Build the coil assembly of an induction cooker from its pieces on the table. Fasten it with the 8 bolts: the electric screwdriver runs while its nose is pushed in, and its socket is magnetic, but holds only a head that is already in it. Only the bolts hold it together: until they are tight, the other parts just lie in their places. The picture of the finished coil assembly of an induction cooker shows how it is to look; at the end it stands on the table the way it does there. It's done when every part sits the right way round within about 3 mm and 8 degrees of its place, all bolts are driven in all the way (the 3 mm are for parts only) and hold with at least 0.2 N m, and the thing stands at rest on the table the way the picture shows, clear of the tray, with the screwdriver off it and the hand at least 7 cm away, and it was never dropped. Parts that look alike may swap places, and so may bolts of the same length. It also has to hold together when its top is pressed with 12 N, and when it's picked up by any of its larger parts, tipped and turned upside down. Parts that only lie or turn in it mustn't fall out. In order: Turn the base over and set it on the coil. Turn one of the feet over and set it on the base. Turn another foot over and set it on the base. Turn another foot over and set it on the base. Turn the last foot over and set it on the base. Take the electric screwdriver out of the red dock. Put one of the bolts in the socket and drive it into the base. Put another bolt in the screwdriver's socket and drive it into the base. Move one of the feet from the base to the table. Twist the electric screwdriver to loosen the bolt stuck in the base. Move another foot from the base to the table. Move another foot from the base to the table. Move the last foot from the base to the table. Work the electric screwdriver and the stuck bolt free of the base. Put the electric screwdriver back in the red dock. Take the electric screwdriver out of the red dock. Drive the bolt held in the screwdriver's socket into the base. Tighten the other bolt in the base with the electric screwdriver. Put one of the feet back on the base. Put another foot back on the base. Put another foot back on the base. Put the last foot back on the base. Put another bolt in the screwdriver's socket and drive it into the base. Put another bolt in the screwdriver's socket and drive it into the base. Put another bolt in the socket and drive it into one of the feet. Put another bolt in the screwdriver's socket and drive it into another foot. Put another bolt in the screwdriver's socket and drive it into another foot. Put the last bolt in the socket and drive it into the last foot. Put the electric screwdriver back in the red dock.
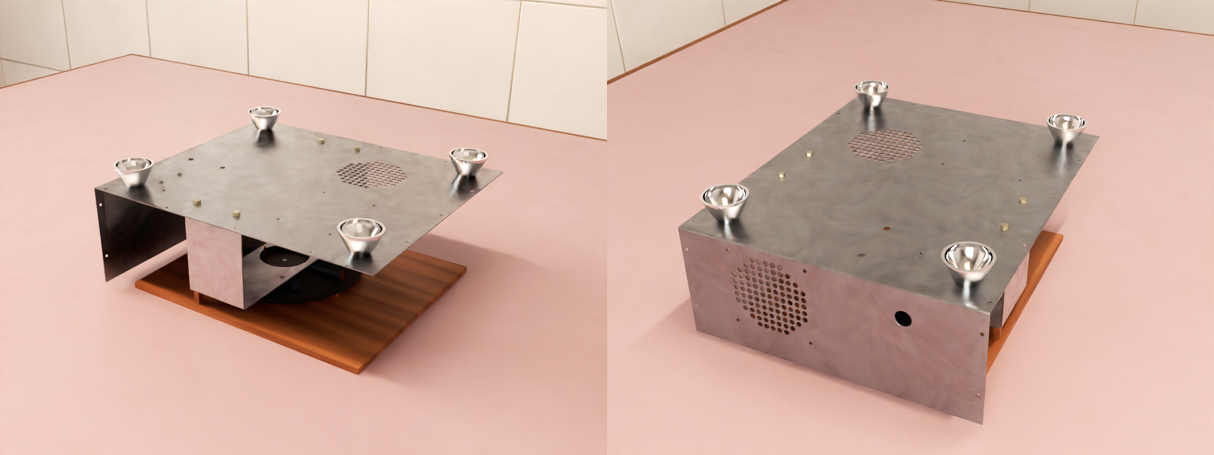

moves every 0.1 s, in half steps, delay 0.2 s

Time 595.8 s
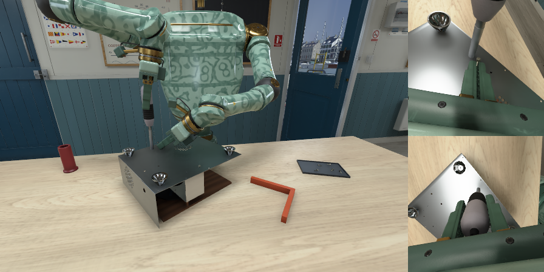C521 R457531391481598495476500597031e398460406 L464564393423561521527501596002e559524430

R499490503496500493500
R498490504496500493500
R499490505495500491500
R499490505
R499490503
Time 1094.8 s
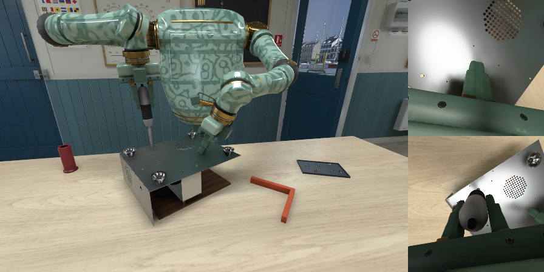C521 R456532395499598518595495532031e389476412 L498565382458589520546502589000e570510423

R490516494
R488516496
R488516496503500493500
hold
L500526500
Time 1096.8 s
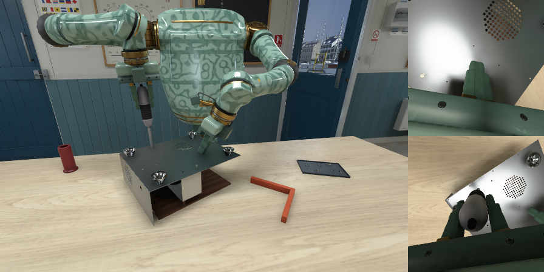C521 R455532395500598518595494532031e388476413 L498565382458588520546501589000e570509423

R485518495
hold
hold
hold
hold
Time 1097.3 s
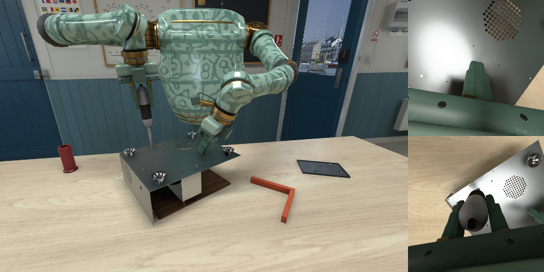C521 R455532395500598518595494532031e388476413 L498565382458588520546502589000e570509423

hold
hold
Re493518509
hold
hold
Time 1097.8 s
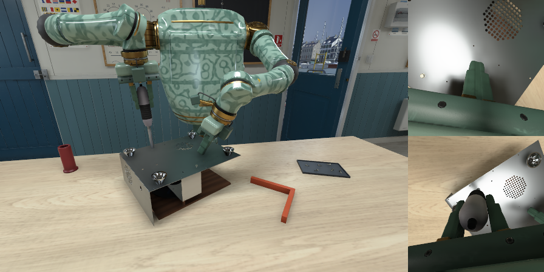C521 R455532395500598518595494532031e388477413 L498565382458588520546501589000e570509423

hold
R485518495502500496500
R484518493
hold
R484518493504500495500
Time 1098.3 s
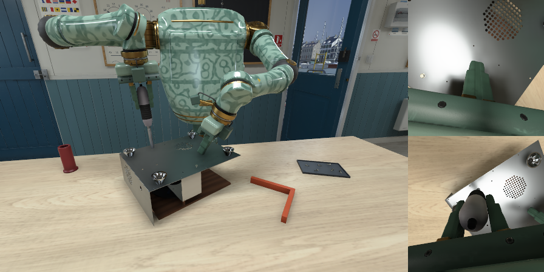C521 R455532395501598518595494532031e388477413 L498564382458588520546502589000e570509424

R483518494
hold
hold
hold
R484518493504500495500
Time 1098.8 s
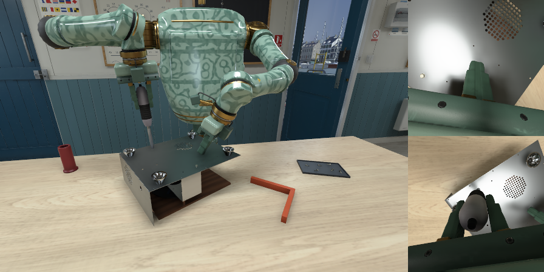C521 R455532395501598518595493532031e387477414 L498564383458588520546502589000e570509424

hold
hold
hold
hold
hold
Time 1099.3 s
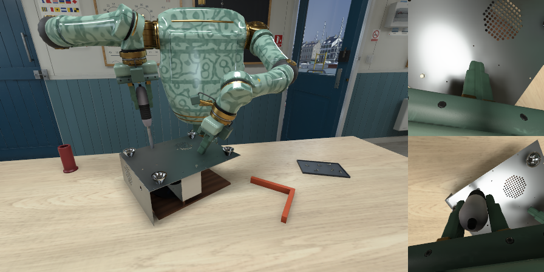C521 R455532395502598518595493531031e387477414 L498564383458588520546502589000e570509424

hold
hold
R483518494
hold
hold
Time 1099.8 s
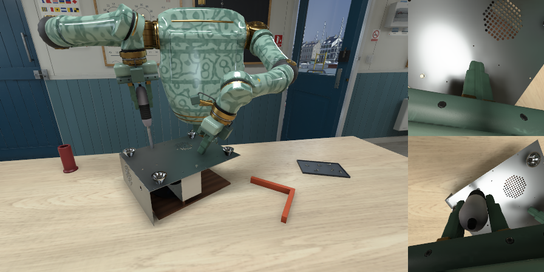C521 R455532395502598518595492531031e387477414 L498564383458588520546502589000e570509424

R483518494
R481518492503498493500
L502526499
R483518494
hold
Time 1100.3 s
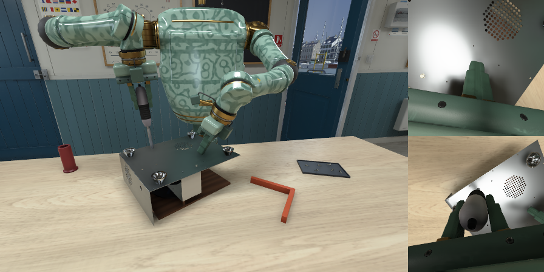C521 R454532395502598518594492532031e386477414 L498564383457588520546502589000e570509424

R483518494504500495500
hold
hold
Re490516511
hold
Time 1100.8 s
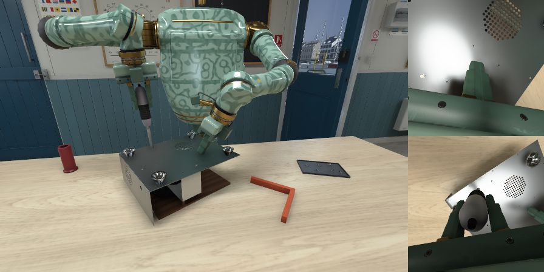C521 R454532395502598518594492532031e386477414 L498564383457588520546502589000e570509424

hold
hold
hold
R481518492
R481518492503500493500
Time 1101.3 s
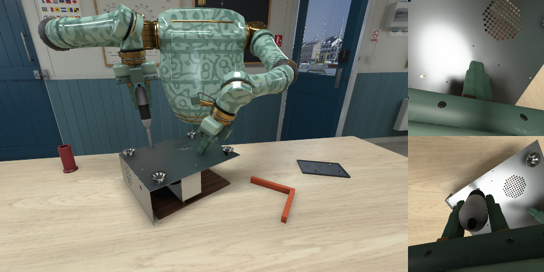C521 R454532395502598518594492532031e386478414 L498564383457588520546502589000e570509424

hold
R481518492
hold
hold
hold
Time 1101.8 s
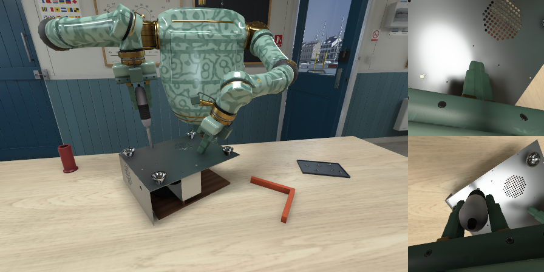C521 R454532395502598518594492532031e386478415 L498564383457588520546502589000e570509424

hold
hold
hold
hold
hold
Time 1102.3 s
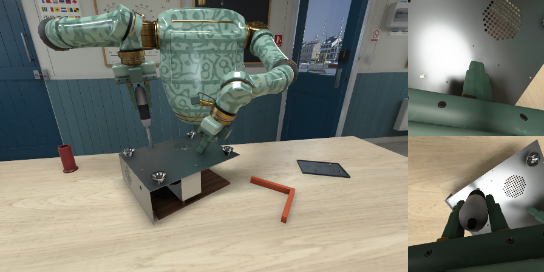C521 R454532395502598518595492532031e386478415 L498564383457588520546502589000e570510424

hold
hold
hold
hold
hold
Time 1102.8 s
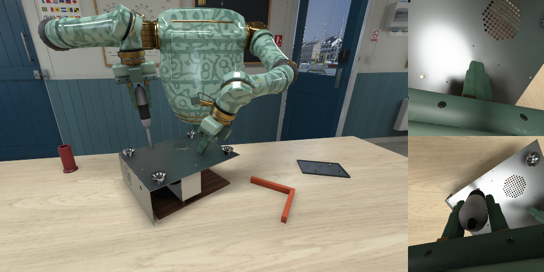C521 R454532395502598518595492532031e386478415 L498564383457588520546502589000e570510424

hold
hold
hold
hold
hold
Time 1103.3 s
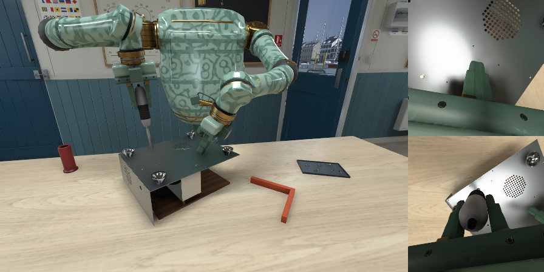C521 R454532395502598518595492532031e386478415 L498564383457588520546502589000e570510424

hold
hold
hold
hold
hold
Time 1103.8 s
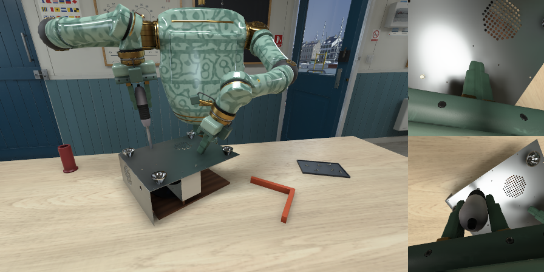C521 R454532395502598518595492532031e386478415 L498564383457588520546502589000e570510424

hold
hold
hold
hold
hold
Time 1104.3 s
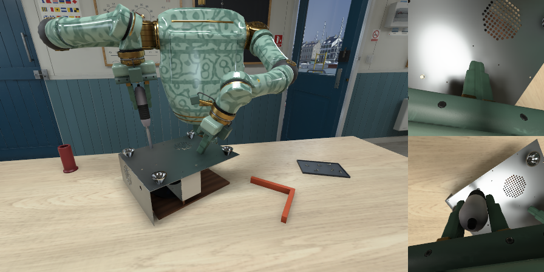C521 R454532395502598518595492532031e386478415 L498564383457588520546502589000e570510424

hold
hold
hold
R484518493
R484518493505500492500
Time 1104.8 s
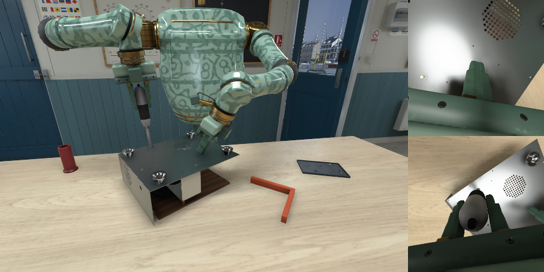C521 R454532395502598518595492532031e386478415 L498564383457588521546502589000e570510424

hold
R484518493
R483518494505498492500
R483520494
R483520494 L507528496
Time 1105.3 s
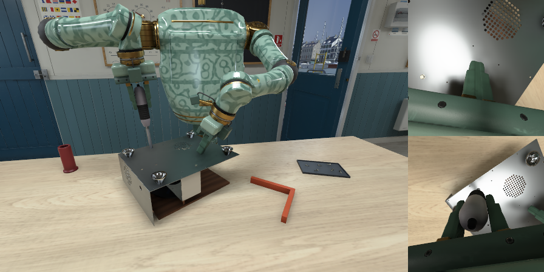C521 R454532395503598518594492532031e386478415 L498564383457588521546502589000e570510424

hold
R483520494505500492500
hold
hold
hold
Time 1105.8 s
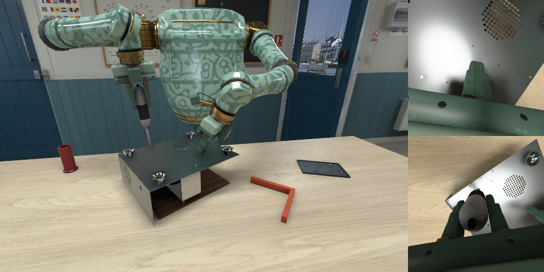C521 R453532395503598518595491531031e385478415 L498564383457588520546502589000e570510424

hold
hold
hold
hold
hold
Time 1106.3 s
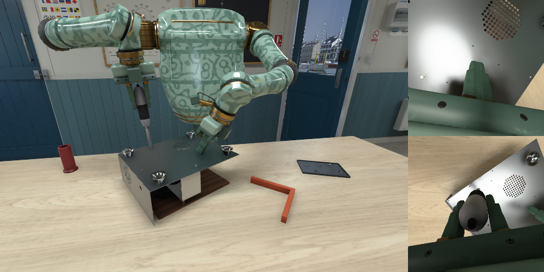C521 R453532395503598518595491531031e385478415 L498564383457588521546502589000e570510424

hold
hold
R483520491
hold
R481518492
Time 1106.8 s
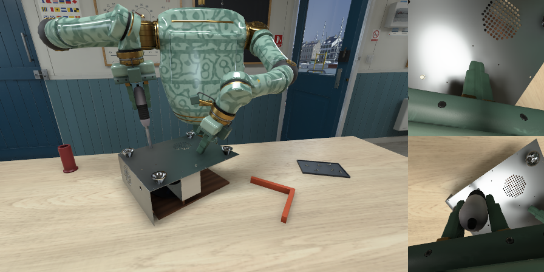C521 R453532395503598519595491531031e386478415 L497564383457588521546502589000e570510424

hold
R481518492
hold
R481518492
hold
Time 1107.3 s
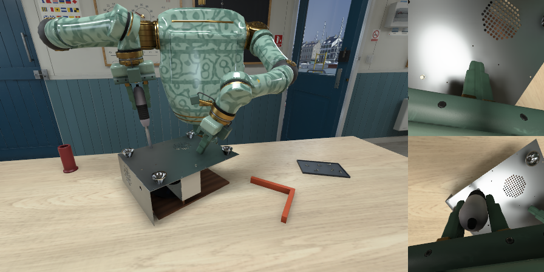C521 R453532395503598518595491531031e385478415 L497564383457588521546502589000e570510424

R481518492
hold
hold
hold
hold
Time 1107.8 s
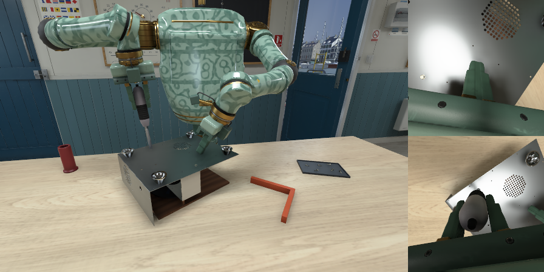C521 R453532395503598518595491531031e385478416 L497564383457588521546502589000e570510424

hold
hold
hold
R481518492
hold
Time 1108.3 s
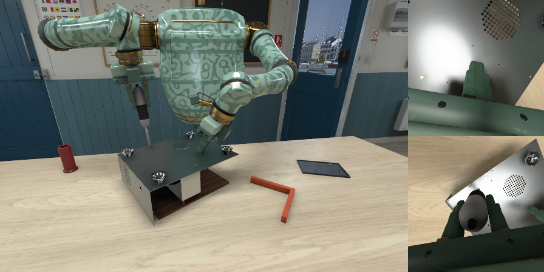C521 R453532395503598518595491531031e385478416 L497564383457588521546502589000e570510424

R481520492
R480520491
hold
hold
hold
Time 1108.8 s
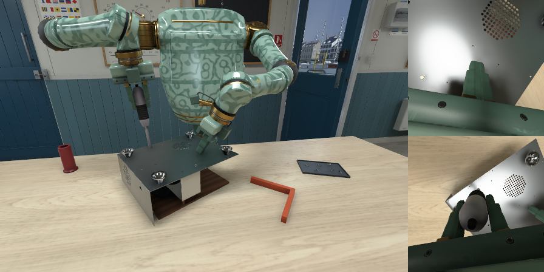C521 R453532395504598519594491531031e385478416 L497564383456588521546502589000e570510424

hold
hold
hold
hold
hold
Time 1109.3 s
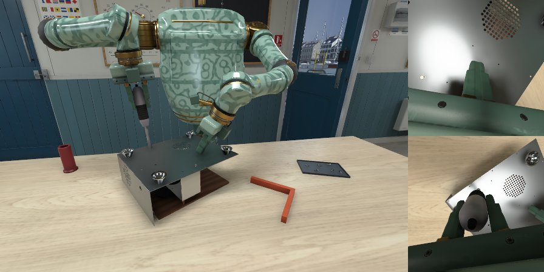C521 R453532395504598519594491531031e385478416 L497564383456588521546502589000e570510424

hold
hold
R481520492
hold
R480520493502498496500
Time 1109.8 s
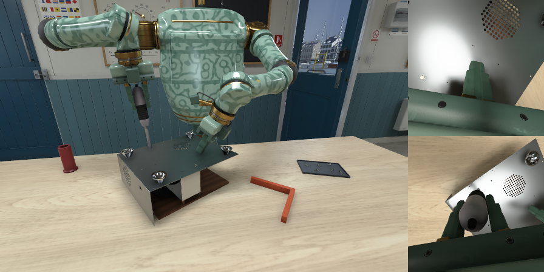C521 R453532395504598518594491531031e385478416 L497564383456588521546502589000e570510424

hold
hold
hold
R479520492
hold
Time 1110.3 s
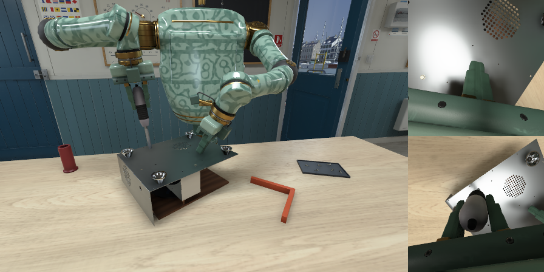C521 R452532395503598518594491532031e385478416 L497564383456588521546502589000e570510424

hold
hold
hold
hold
hold
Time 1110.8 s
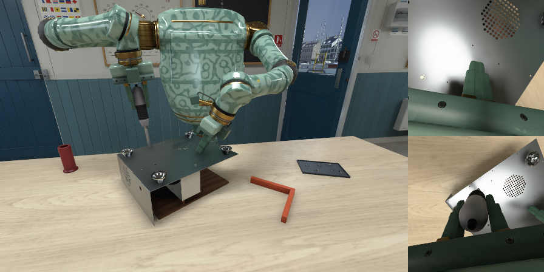C521 R452532395504598518594491532031e385478416 L497564383456588521546502589000e570510424

hold
hold
hold
hold
hold
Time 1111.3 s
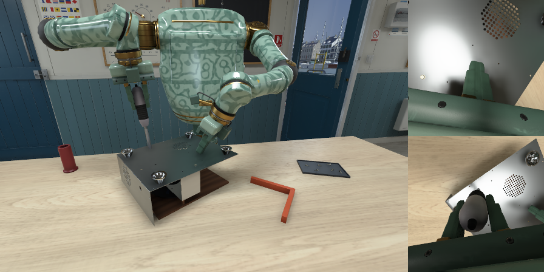C521 R452532395503598518594491532031e385478416 L497564383456588521546502589000e570510424

hold
hold
hold
hold
hold
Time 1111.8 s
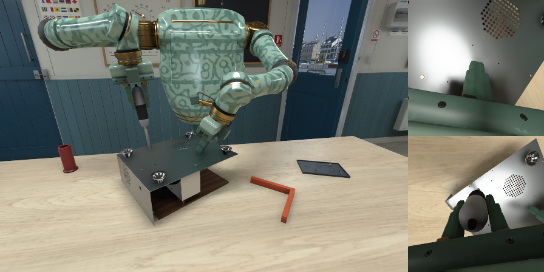C521 R452532395503598518594491532031e385478416 L497564383456588521546502589000e570510424

hold
hold
hold
hold
hold
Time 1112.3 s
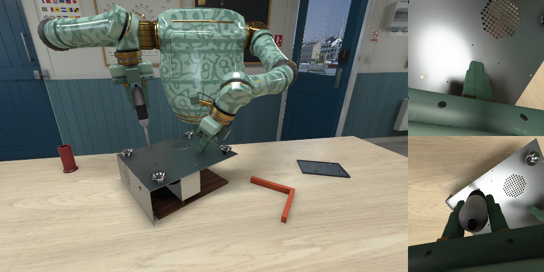C521 R452532395503598518594491532031e385478416 L497564383456588521546502589000e570510424

hold
hold
hold
hold
hold
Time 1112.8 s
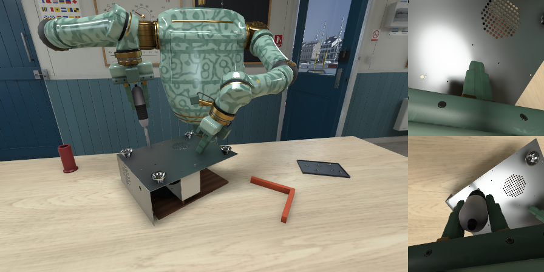C521 R452532395503598518594491532031e384478416 L497564383456588521546502589000e570510424

hold
hold
hold
hold
hold
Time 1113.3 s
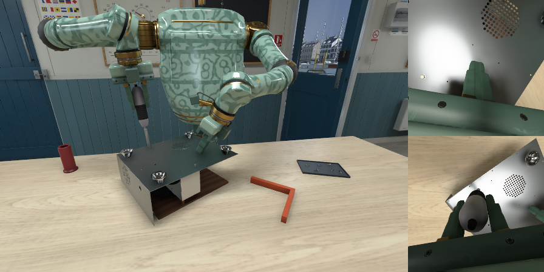C521 R452532395503598518594491532031e384478416 L497564383456588521546502589000e570510424

hold
R484518493505494497500
R486518492503484498500
R487518489504478500500
R487518489506476499500
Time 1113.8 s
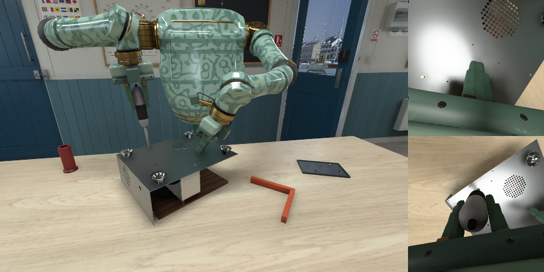C521 R452532395501598518592492539031e385478415 L497564383457588521546502589000e570510424

R488518491504474500500
R488520491504474500500
R489520490507474500500
R488520488507474500500
R487520489507480500500
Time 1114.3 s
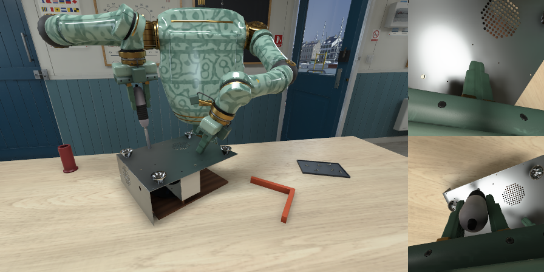C521 R453532394494598517580494560031e389476412 L497564383457588521546502589000e570510424

R486520492506490499500
hold
hold
hold
hold
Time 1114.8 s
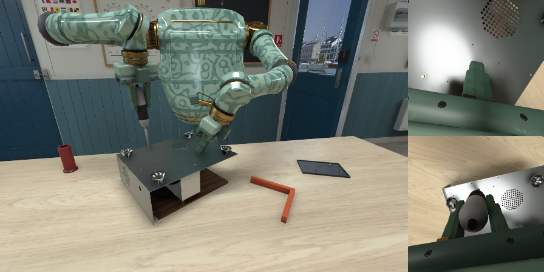C521 R453532394493598517576494565031e390475411 L497564383457588521546502589000e570510424

hold
hold
hold
R488520491508498498500
R488520491506488499500
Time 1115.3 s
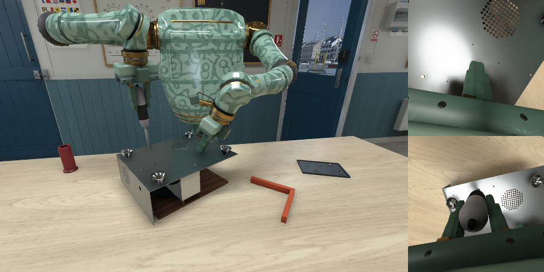C521 R453532394493598517576494565031e390475411 L497564383457588521546502589000e570510424

R488520488507480500500
R490522487507476500500
R490522487507474500500
R489522486507474500500
R489522486507474500500
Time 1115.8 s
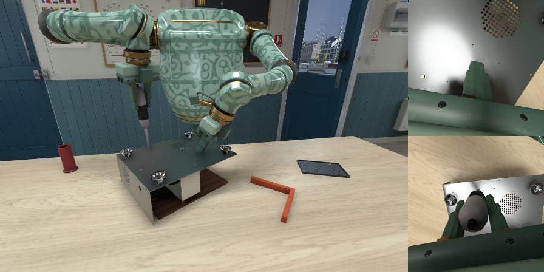C521 R453532393487598516562496578031e392473409 L497564383457588520546502589000e570510424

R488522484508474502500 L510530494
R490522483510476501500
R490522483509484499500
hold
hold
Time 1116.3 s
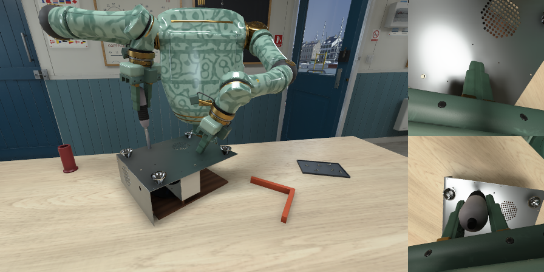C521 R454532393483598513547496588031e394471408 L497564383457588520546502589000e570510424

R489522486
hold
hold
hold
hold
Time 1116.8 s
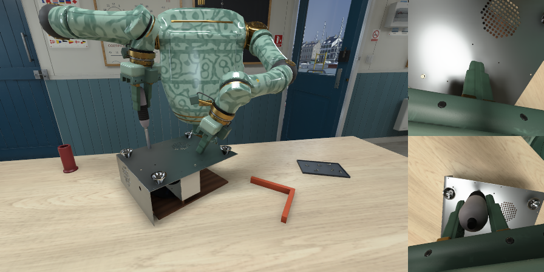C521 R454532393483598513547496588031e394471408 L497564383457588520546502589000e570510424

hold
R489522486509494499500
R492522486507484500500
R492522486507476500500
R492522486507474500500
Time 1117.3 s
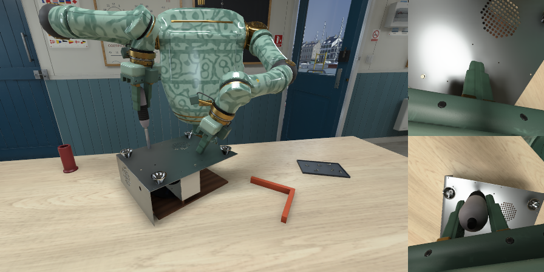C521 R454532393481598512540497592031e395471407 L497564383457588520546502589000e570510424

R492522484508474502500
R492522484508472502500
R492522486507474503500
R492522486507474503500
R492522484509480504500
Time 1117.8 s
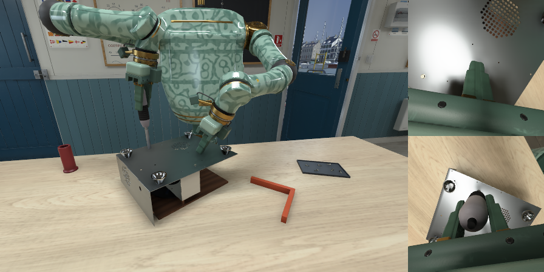C521 R454532393479597506519498598031e397468407 L497564383457588520546502589000e570510424

R491522485509490504500
R492522486
hold
hold
hold
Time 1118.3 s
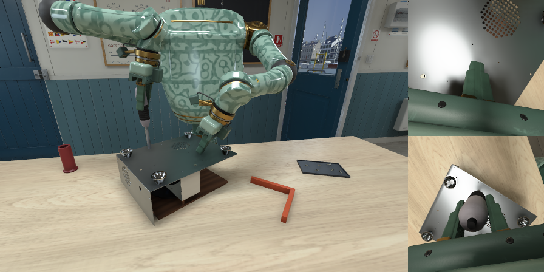C521 R454532393478597505511498599031e397468406 L497564383457588520546502589000e570510424

hold
hold
hold
R492522486508496502500
R494524485508486502500
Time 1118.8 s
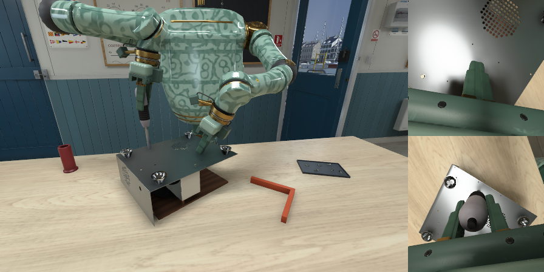C521 R454532393478597505511498599031e397468406 L497564383457588520546502589000e570510424

R495524484508478505500
R495524484508474505500
R496524481509474504500
R496524481508474505500
R496524481508474505500
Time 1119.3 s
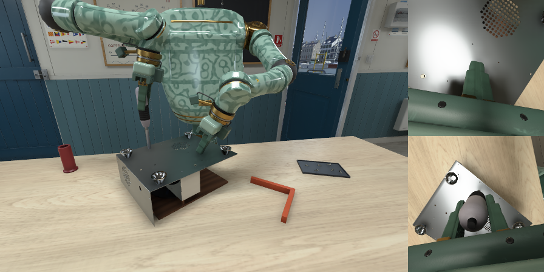C521 R455532392476597500491498600031e398466406 L497564383457588520546502589000e570510424

R496524481508474505500
R496524481508476505500
R496524481508484505500
hold
hold
